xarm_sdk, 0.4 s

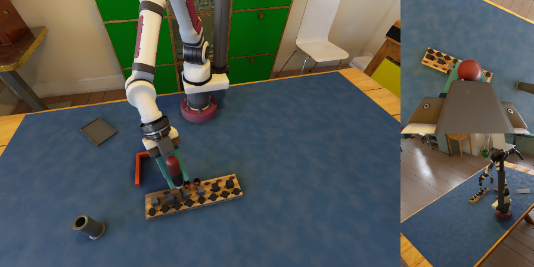R 422 -126 158, 49 18 -85, 34 -94 0, 30. Camera 654 -95 614, -63 9 -77, 18 98 -3
arm.set_servo_cartesian([422.0, -126.4, 158.3, -179.8, -31.5, 19.9])
arm.set_gripper_position(324)

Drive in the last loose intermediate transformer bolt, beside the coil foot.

arm.set_servo_cartesian([422.6, -126.3, 155.4, -180.0, -31.7, 20.0])
arm.set_gripper_position(7)
